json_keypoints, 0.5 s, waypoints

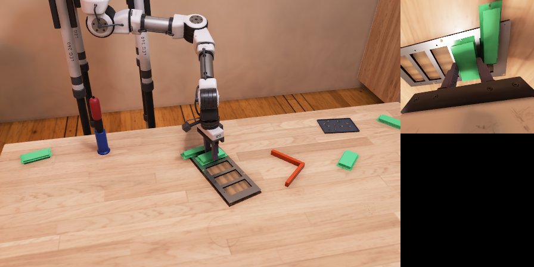R 682 337 39, 6 5 -100, -95 -30 -8, 42. Base. Camera 1696 79 894, -79 17 -59, 21 98 0
{"arm": {"points": [674.2, 330.9, 158.3, 711.4, 345.8, 41.0, 652.3, 327.4, 36.4]}, "base": [0.0, 0.0, 0.000]}

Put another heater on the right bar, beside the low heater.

{"arm": {"points": [672.9, 328.7, 157.1, 705.3, 342.1, 39.4, 655.7, 326.6, 35.5]}, "base": [0.1, 0.3, 0.000]}
